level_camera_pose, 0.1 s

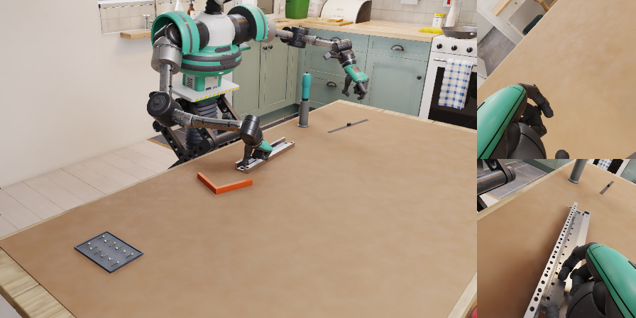R 48 641 1413, -22 95 22, 60 -5 80, 22, tips 16 21 107, 17 71 108, 6 45 63, -10 43 56, -22 42 51. L 473 516 1770, 0 100 0, -56 0 83, 29, tips 16 -17 107, 16 -77 108, 7 -44 74, -10 -40 66, -21 -39 60. Base. Camera 658, 0 41 91, 100 -1 0
R512660603478595522560495580022t500500500i500500500m500500500r500500500l500500500 L618629693500600500444500583029t500500500i500500500m500500500r500500500l500500500 B500500500

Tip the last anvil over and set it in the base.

R512661603478595522560495580007t501509497i502489495r500499500l500500501 Li500501500
